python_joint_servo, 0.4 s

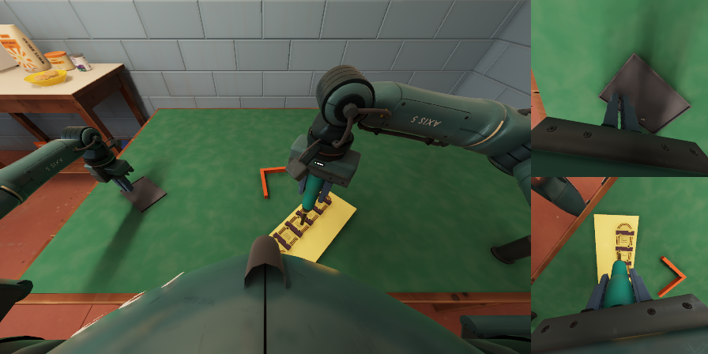R joints 88 36 -77 124 -86 101 -62, 344 -103 205, 0 0 -100, 50 86 0, 35. L joints 54 57 -56 63 -108 85 -8, 502 490 24, -1 0 -100, -16 -99 0, 6. Torso joints 350. Base. Head 0 48. Camera 108 0 516, 67 0 -74, 0 -100 0
right.servo_j([1.528, 0.633, -1.351, 2.159, -1.492, 1.756, -1.086])
right.gripper.move(0.035)
left.servo_j([0.950, 0.991, -0.974, 1.105, -1.889, 1.488, -0.132])
left.gripper.move(0.006)
torso.move(0.350)
base.move(0.000, 0.000, 0.000)
head.move(-0.001, 0.836)

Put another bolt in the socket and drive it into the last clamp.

right.servo_j([1.529, 0.631, -1.350, 2.158, -1.491, 1.758, -1.085])
right.gripper.move(0.001)
left.servo_j([0.952, 0.964, -0.981, 1.082, -1.899, 1.478, -0.135])
left.gripper.move(0.007)
head.move(-0.004, 0.835)
